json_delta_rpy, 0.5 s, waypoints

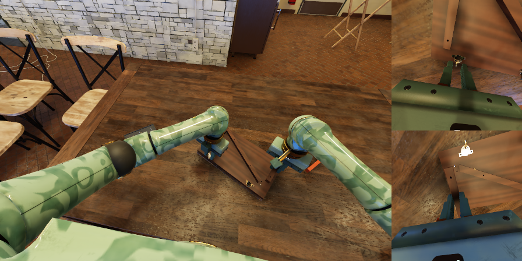R 421 -231 854, -1 0 -100, 52 85 0, 13. L 455 9 818, -1 2 -100, -52 -85 -1, 20. Base. Camera 129 12 1396, 60 10 -79, 16 -99 0

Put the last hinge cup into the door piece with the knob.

{"right": {"grip": 0.00}, "left": {"position": {"x": 1.3, "y": -0.4, "z": 29.9}, "rotation": {"roll": 0.1, "pitch": 0.1, "yaw": 0.0}}}
